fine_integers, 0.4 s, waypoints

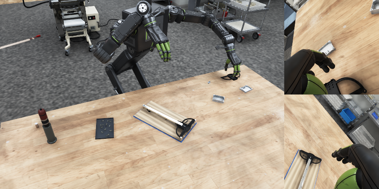R 438 -295 378, 0 0 -100, 100 0 0, 96, tips 15 -12 123, 21 106 124, 4 106 125, -13 107 122, -28 104 102. L 542 326 59, 0 0 -100, -97 25 0, 64, tips 15 -8 124, 24 -86 125, 6 -86 125, -10 -40 66, -22 -39 59. Base. Camera 1116 -1031 907, -58 53 -62, 67 74 1
43826,-29506,37787,-22231,-22167,55,9600,1495,-1195,12309,2111,10564,12424,395,10617,12530,-1255,10667,12163,-2815,10435,10223,54156,32641,5942,19160,-24862,33,6365,1502,-760,12433,2381,-8610,12538,585,-8641,12535,-965,-4037,6588,-2164,-3929,5945,0,0,0

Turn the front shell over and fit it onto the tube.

43820,-29507,37788,-22236,-22172,44,9600,1493,-1193,12310,2112,10562,12425,393,10616,12531,-1256,10666,12164,-2816,10434,10224,53883,33224,1365,18929,-25009,-4,6356,1510,-890,12433,2384,-8595,12536,629,-8564,12532,-965,-4037,6596,-2147,-3939,5946,0,0,1
